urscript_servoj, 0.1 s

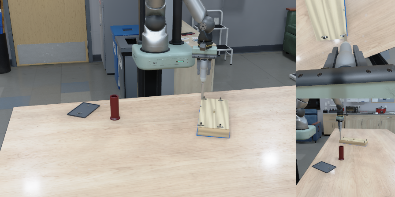R joints 11 28 38 125 -30 36 69, 420 153 180, 0 0 -100, -36 -93 0, 35. Torso joints 563. Base. Camera 2040 -420 771, -90 17 -39, 19 98 0
servoj([0.1874, 0.4945, 0.6669, 2.1730, -0.5151, 0.6301, 1.2124])
rq_move(174)
set_torso([0.563])
set_base([0.000, 0.000, 0.0000])

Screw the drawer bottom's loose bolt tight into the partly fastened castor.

servoj([0.1803, 0.4983, 0.6599, 2.1739, -0.5231, 0.6278, 1.2201])
rq_move(197)
